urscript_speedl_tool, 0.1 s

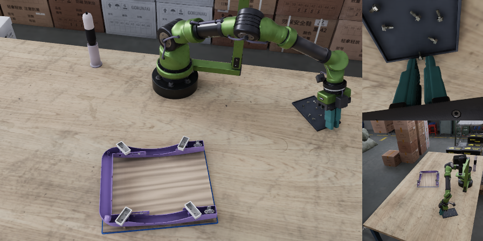R 497 937 908, 13 95 -29, 92 0 40, 11. Camera 961, 0 71 70, 100 0 0

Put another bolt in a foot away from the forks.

speedl(in_tool([-0.001, -0.007, 0.009, -0.01, 0.61, 0.01]), a=5)
rq_move(225)
